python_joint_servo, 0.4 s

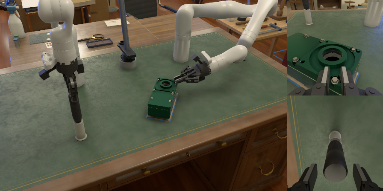R joints -15 20 -7 96 3 65 96, 476 -399 238, 0 0 -100, -100 0 0, 54. L joints -49 78 -57 115 -15 36 124, 388 123 106, -17 -94 -31, -99 17 1, 17. Camera 1319 -482 829, -73 32 -60, 40 91 0
right.servo_j([-0.256, 0.344, -0.127, 1.678, 0.052, 1.127, 1.683])
right.gripper.move(0.054)
left.servo_j([-0.858, 1.368, -0.992, 2.010, -0.255, 0.637, 2.160])
left.gripper.move(0.017)

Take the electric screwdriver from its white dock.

right.servo_j([-0.255, 0.377, -0.127, 1.739, 0.059, 1.029, 1.676])
left.servo_j([-0.875, 1.338, -1.006, 2.011, -0.261, 0.664, 2.145])
